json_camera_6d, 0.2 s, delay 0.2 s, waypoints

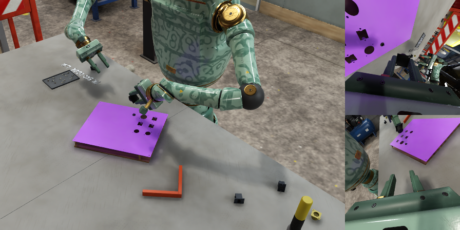R -312 -211 1589, 62 79 -6, -75 56 -36, 38. L -148 -70 1426, -62 8 78, -52 -79 -33, 33. Base. Camera 972, 4 -78 -63
{"right": {"position": [-0.312, -0.211, 1.589], "rotation": [0.251, -0.271, -0.929, -0.747, 0.556, -0.364], "gripper": 0.038}, "left": {"position": [-0.148, -0.070, 1.426], "rotation": [-0.591, 0.610, -0.527, -0.518, -0.789, -0.331], "gripper": 0.033}, "base": [0.000, 0.000, 0.000]}

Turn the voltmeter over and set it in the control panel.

{"right": {"position": [-0.352, -0.254, 1.656], "rotation": [0.644, -0.143, -0.752, -0.610, 0.498, -0.617], "gripper": 0.034}, "left": {"position": [-0.137, -0.060, 1.437], "rotation": [-0.459, 0.677, -0.576, -0.785, -0.612, -0.092], "gripper": 0.000}, "base": [0.000, 0.000, 0.000]}
